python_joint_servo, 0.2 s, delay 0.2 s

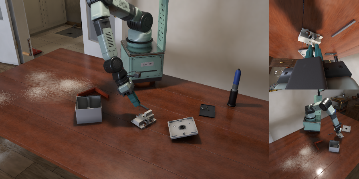R joints -35 56 30 114 25 19 49, 125 399 92, -46 28 -84, -38 -92 -10, 11. Camera 419 1519 820, -21 -85 -49, -97 24 1
arm.servo_j([-0.604, 0.974, 0.515, 1.982, 0.442, 0.336, 0.861])
arm.gripper.move(0.011)

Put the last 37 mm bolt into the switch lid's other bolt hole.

arm.servo_j([-0.681, 0.980, 0.449, 1.957, 0.525, 0.336, 1.009])
arm.gripper.move(0.000)
